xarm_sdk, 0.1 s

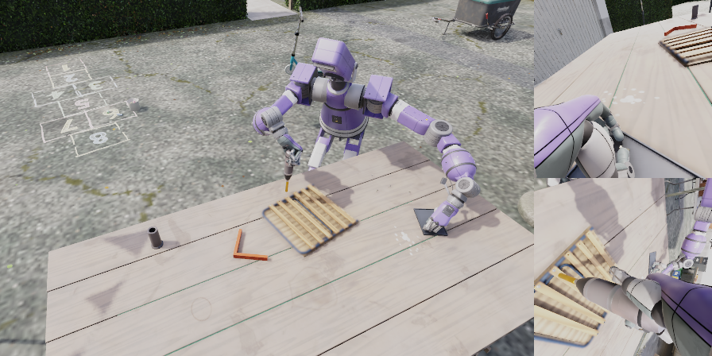R 656 -26 222, 74 25 -63, -56 75 -36, 0, tips 70 93 79, 21 38 85, 5 39 74, -12 43 47. L 516 534 5, -7 -31 -95, -97 22 0, 4, tips 17 -33 106, 18 -61 108, 6 -43 74, -10 -40 66. Base. Camera 1641 343 1063, -69 -33 -64, -42 91 -1
right.set_servo_cartesian([655.6, -26.3, 221.7, -149.9, 43.6, -121.4])
right.set_gripper_position(0)
right.move_thumb(70.4, 92.9, 78.9)
right.move_index(21.1, 38.2, 84.6)
right.move_middle(4.6, 38.7, 73.5)
right.move_ring(-12.4, 42.6, 47.1)
left.set_servo_cartesian([515.6, 534.1, 5.3, -179.8, -18.2, -102.9])
left.set_gripper_position(38)
left.move_thumb(17.3, -33.1, 106.1)
left.move_index(18.1, -61.4, 107.9)
left.move_middle(6.1, -43.5, 73.8)
left.move_ring(-10.1, -40.3, 66.1)
base.move(0.0, 0.0, 0.0)

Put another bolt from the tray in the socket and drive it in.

right.set_servo_cartesian([655.0, -26.4, 222.7, -150.1, 43.3, -121.6])
right.move_thumb(64.6, 95.4, 80.7)
right.move_index(21.0, 36.5, 79.1)
right.move_middle(4.9, 39.1, 67.0)
right.move_ring(-13.1, 45.3, 46.4)
left.set_servo_cartesian([515.4, 534.6, 2.7, -179.7, -18.2, -103.0])
left.set_gripper_position(35)
left.move_thumb(17.3, -33.2, 106.1)
left.move_index(18.0, -60.7, 107.8)
left.move_middle(6.1, -43.7, 73.2)
left.move_ring(-10.0, -40.3, 66.2)
base.move(0.1, 0.0, 0.0)
